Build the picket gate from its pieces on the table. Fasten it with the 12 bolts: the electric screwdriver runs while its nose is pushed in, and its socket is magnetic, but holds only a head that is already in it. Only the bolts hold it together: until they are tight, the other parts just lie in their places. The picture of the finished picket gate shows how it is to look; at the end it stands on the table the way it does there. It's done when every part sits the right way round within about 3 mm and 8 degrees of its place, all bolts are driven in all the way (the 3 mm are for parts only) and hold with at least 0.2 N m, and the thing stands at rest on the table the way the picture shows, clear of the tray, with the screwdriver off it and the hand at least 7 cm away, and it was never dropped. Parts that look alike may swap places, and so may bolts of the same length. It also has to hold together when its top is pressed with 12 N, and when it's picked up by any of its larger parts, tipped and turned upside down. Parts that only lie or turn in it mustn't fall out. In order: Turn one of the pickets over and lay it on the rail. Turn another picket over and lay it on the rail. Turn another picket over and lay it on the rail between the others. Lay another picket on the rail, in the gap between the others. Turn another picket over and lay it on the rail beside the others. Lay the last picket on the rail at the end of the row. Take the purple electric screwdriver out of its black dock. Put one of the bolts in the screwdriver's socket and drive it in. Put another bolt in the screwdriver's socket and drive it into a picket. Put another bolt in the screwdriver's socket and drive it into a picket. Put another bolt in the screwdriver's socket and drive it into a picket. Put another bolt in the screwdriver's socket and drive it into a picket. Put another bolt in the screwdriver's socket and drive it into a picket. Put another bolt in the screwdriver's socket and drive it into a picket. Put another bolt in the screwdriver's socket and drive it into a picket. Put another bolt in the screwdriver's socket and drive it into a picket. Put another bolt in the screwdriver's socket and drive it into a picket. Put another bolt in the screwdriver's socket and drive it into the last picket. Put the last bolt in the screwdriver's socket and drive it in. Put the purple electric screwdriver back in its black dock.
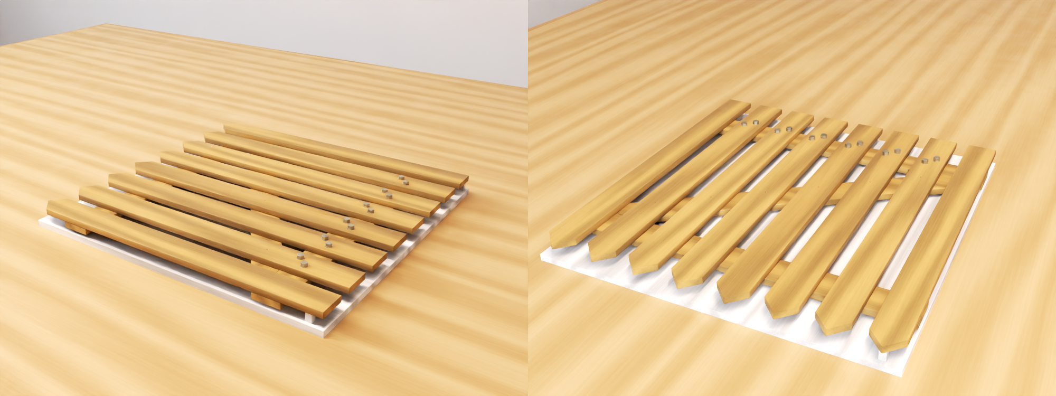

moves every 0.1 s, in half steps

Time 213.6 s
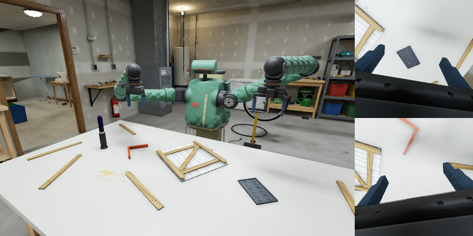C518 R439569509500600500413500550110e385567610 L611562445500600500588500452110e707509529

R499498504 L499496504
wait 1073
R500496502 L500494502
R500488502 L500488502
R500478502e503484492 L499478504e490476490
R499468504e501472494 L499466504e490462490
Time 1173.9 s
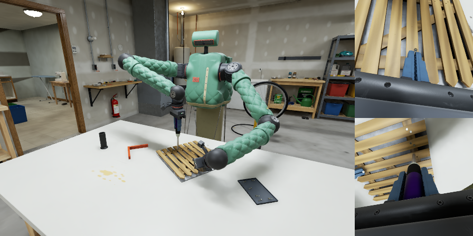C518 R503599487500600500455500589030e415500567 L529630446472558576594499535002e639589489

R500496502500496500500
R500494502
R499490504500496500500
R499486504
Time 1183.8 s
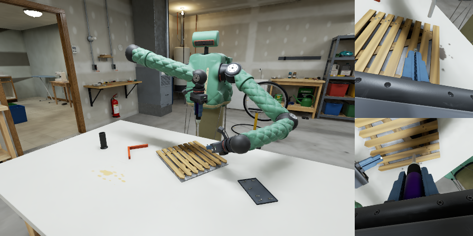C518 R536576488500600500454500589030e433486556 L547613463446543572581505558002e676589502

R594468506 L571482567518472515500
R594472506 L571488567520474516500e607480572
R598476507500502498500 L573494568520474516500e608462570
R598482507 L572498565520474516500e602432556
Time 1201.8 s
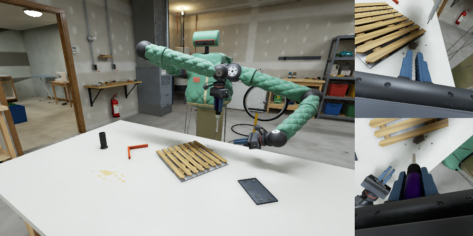C518 R560571491501600500456501590030e450483547 L585612471419535547545488588008e721556526

R398506501 L502494395489490449500
R402510501e440516532 L502500395489490449500
R403516499 L502504393489488449500
R405520500 L502508397488488451503
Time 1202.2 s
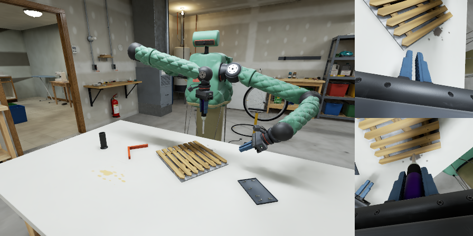C518 R539574490501600500456501590030e434485555 L586612448434565537532480592008e712559516

R404528502 L502510395486486451500
R406530502e452526530 L503516399486484453500
R407532500 L504520397484484453500
R409534500 L505524399484484454500
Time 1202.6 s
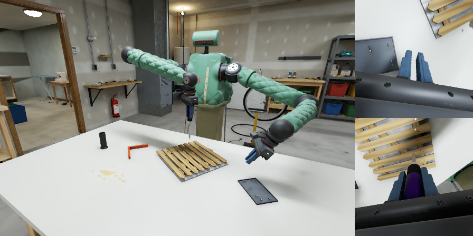C518 R519581490501600500456501590030e421490564 L586616425458587524515480597011e698562504

R421538500 L505528401482484454500
R433540500 L507532400480482454500
R453534502 L506536410481484460500
R469526503 L508538422482486464500
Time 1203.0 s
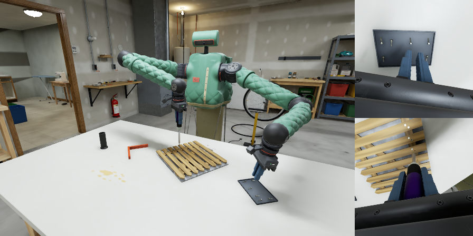C518 R505589489501600500456501590030e413496570 L587622406482598510499489599011e682564493

R485516504 L506536444486490473500
R495508503e508512489 L503532462489494482500
R502500502 L503524482494496489500
R502496502500500500500 L503514496
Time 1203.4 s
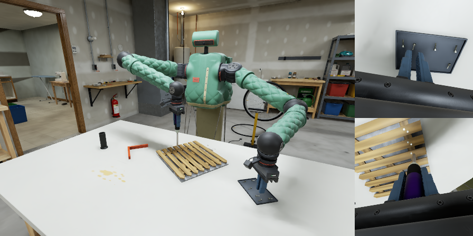C518 R502593489501600500456500590030e413497570 L588630394498600501491498600011e673565489

L502506502
hold
hold
hold
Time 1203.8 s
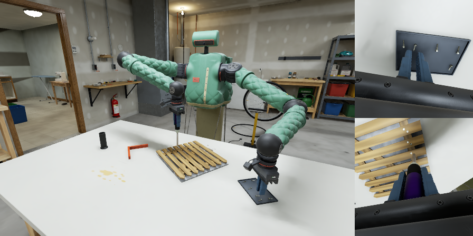C518 R502593489501600500456500590030e413497571 L589631394500600501490499600011e673566489

hold
hold
hold
hold
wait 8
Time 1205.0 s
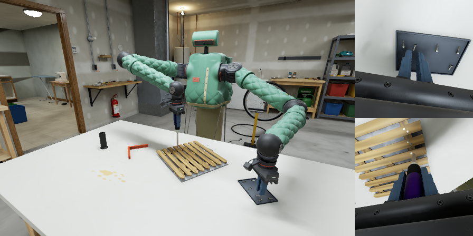C518 R502593489501600500456500590030e413497570 L589631394500600501491499600011e673566489

hold
hold
hold
hold
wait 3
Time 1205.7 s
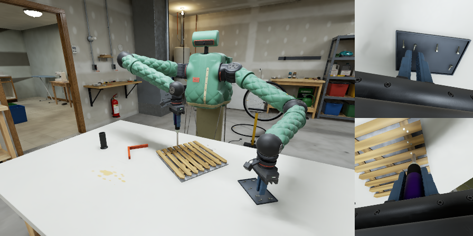C518 R502593489501600500456500590030e413497570 L589631394500600501491499600011e673566489

hold
hold
hold
hold
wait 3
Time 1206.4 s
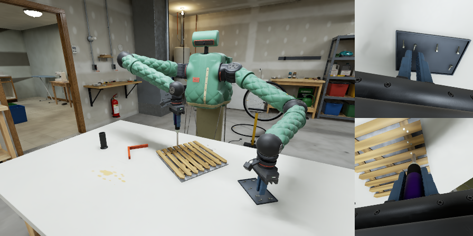C518 R502593489501600500456500590030e413497570 L589631394500600501491499600011e673566489

hold
hold
hold
hold
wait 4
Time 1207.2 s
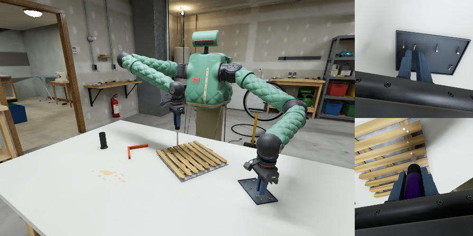C518 R502593489501600500456500590030e413497570 L589631394500600501491499600011e673566489

hold
hold
hold
hold
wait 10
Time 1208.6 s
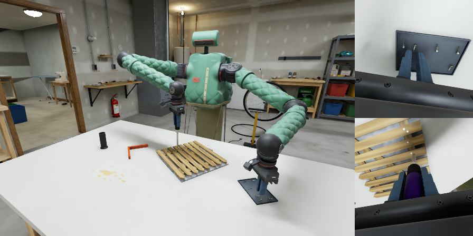C518 R502593489501600500456500590030e413497570 L589631394500600501491499600011e673566489

hold
hold
hold
hold
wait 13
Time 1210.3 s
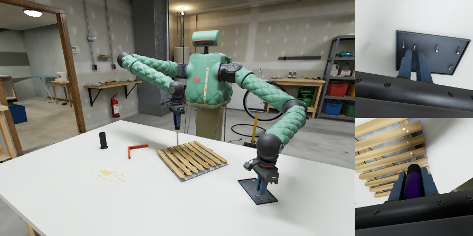C518 R502593489501600500456500590030e413497570 L589631394500600501491499600011e673566489

hold
hold
hold
hold
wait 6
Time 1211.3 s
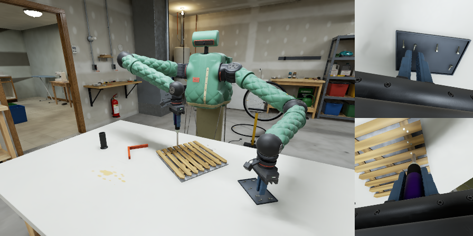C518 R502593489501600500456500590030e413497570 L589631394500600501491499600011e673566489

hold
hold
hold
hold
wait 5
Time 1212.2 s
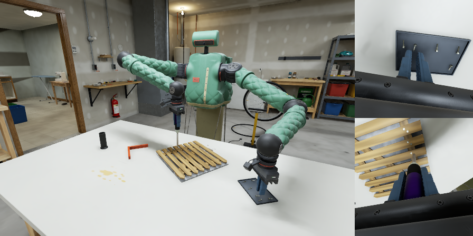C518 R502593489501600500456500590030e413497570 L589631394500600501491499600011e673566489

hold
hold
hold
hold
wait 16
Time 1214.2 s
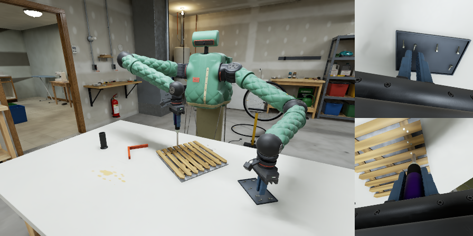C518 R502593489501600500456500590030e413497570 L589631394500600501491499600011e673566489

hold
hold
hold
hold
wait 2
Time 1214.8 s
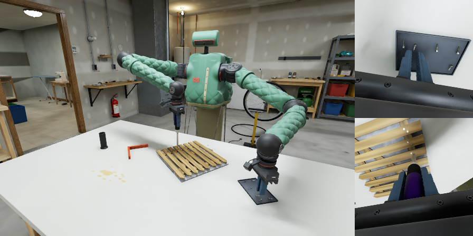C518 R502593489501600500456500590030e413497570 L589631394500600501491499600011e673566489

hold
hold
hold
hold
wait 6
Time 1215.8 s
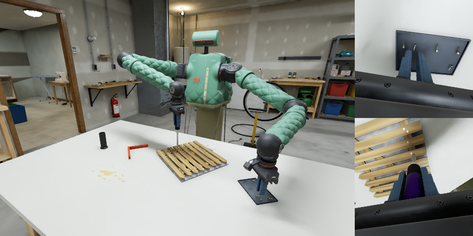C518 R502593489501600500456500590030e413497570 L589631394500600501491499600011e673566489

hold
hold
hold
hold
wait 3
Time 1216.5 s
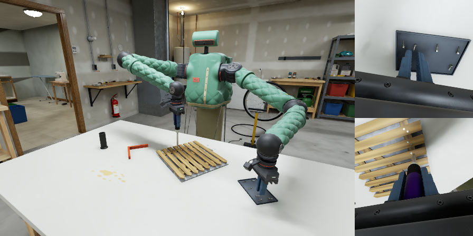C518 R502593489501600500456500590030e413497570 L589631394500600501491499600011e673566489

hold
hold
hold
hold
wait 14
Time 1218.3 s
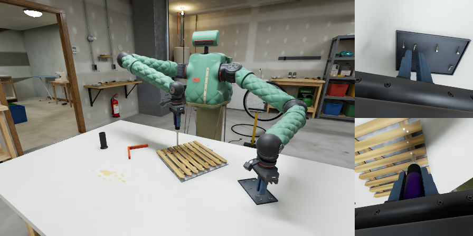C518 R502593489501600500456500590030e413497570 L589631394500600501491499600011e673566489

hold
R503498505 L500500502
R507500505 L498504502498502500500
R509502506 L498508502
R507502505 L498508502500502500500
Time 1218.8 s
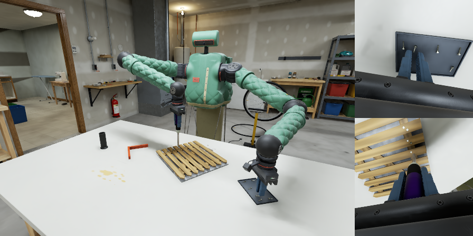C518 R504594490501600500456500590030e413497570 L588633394500600500491500600011e673566489

R503502505 L497506504
R499500504 L497506504
R497500504 L499506504
R497500504 L500504502
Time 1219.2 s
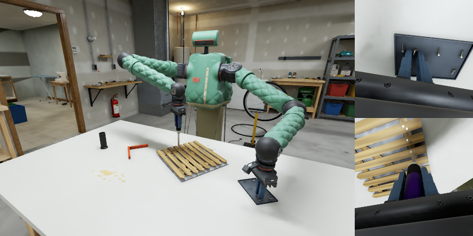C518 R504595490501600500456500590030e413498570 L588635394500600501492499600011e672567489

R500500502 L500502502
R500502502
R500502502 L502498502
R499500504
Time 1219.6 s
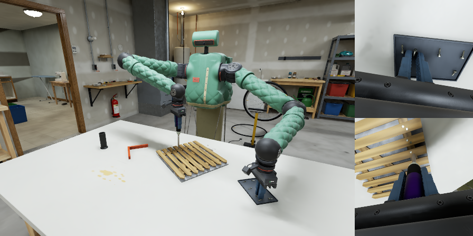C518 R504596490501600500456500590030e414498569 L588636394500600501492499600011e672567489

R499500504
R499500504 L499496504
R500500502
R500500502
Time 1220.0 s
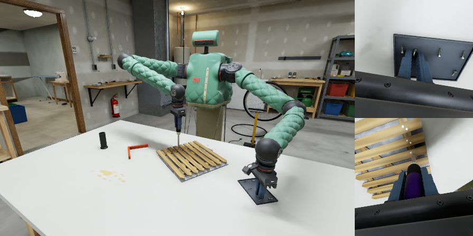C518 R504597490501600500456500590029e414499569 L588636394500600501492499600011e672567489

R499500504
R499502504
R500496502
hold
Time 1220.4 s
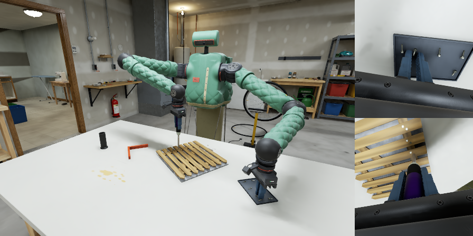C518 R504597490501600500456500590029e414499569 L588636394500600501492499600011e672567489

hold
R499496504
hold
hold
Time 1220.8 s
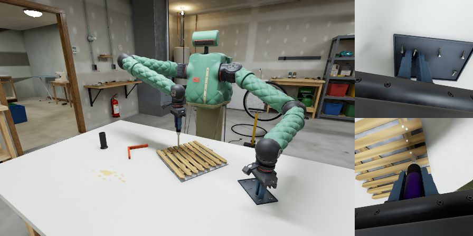C518 R504597490501600500456500590029e413499569 L588636394500600501492499600011e672567489

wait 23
R502498502
R500502502
R499504504 L499496504500500500497
R499506504
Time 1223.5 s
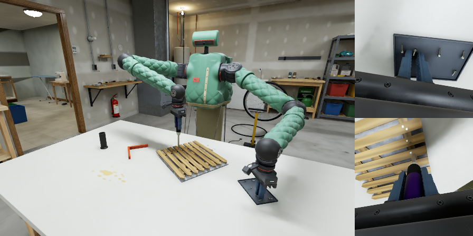C518 R504598490501600500456500590029e414499569 L588636394500600501492499600008e672567489

R500508502 L500496502500500500497
R500508502
hold
R499506504
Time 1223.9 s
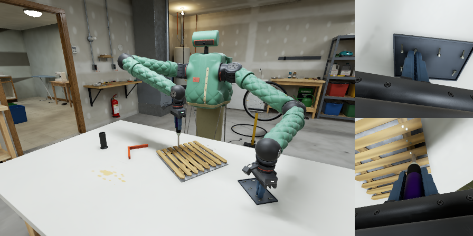C518 R504598490500600500456500590029e414500569 L588636394500600501492499600002e672567489

L500496502500500500497
R499506504
hold
L500496502498500500506
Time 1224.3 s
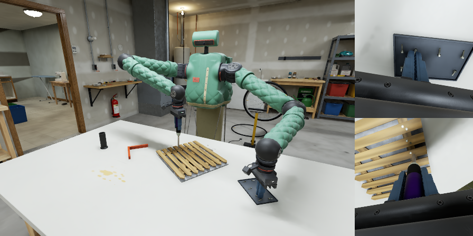C518 R504598490501600500456500590030e414500569 L588636394500600501492499600002e672567489

L500494502
L499490504500500500500
R500506502 L499484504
L499472504
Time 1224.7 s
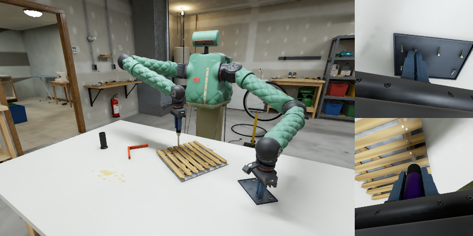C518 R504598490500600500456500590029e414500569 L588635394500600501492499600002e672567489

R499506504 L498462510502502502500
L496452524505504509500
L495448542507506516500
L495448562512510524500
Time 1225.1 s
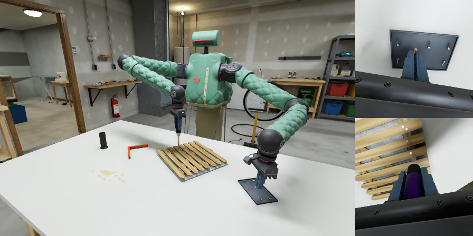C518 R504599490501600500456500590029e414500569 L588626398494600503495496600002e677564491

L492454582517514533500
R499506504 L489460596520516538500
L487464607519516542500
L487466611518516546500
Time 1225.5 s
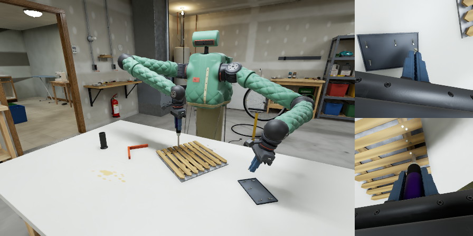C518 R504599490501600500456500590029e414500569 L586618417470594517508485599002e691563499

L489470612518516548500
L489474610516516547500
R500506502 L489478608516514547500
L489482610514514547500
